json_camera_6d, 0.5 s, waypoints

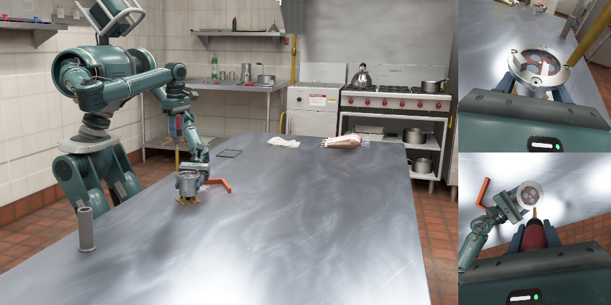R -181 -69 1570, 0 97 22, -43 20 -88, 36. L -146 117 1599, -18 51 -84, -98 -6 17, 63. Base. Camera 553, 1 -97 -24
{"right": {"position": [-0.181, -0.069, 1.570], "rotation": [0.902, 0.096, -0.421, -0.432, 0.202, -0.879], "gripper": 0.036}, "left": {"position": [-0.146, 0.117, 1.599], "rotation": [-0.038, -0.860, -0.509, -0.983, -0.059, 0.173], "gripper": 0.063}, "base": [0.000, 0.000, 0.000]}

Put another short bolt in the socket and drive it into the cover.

{"right": {"position": [-0.181, -0.069, 1.570], "rotation": [0.902, 0.094, -0.421, -0.432, 0.203, -0.879], "gripper": 0.000}, "left": {"position": [-0.146, 0.120, 1.601], "rotation": [-0.036, -0.857, -0.514, -0.983, -0.062, 0.172], "gripper": 0.084}, "base": [0.000, 0.000, 0.000]}
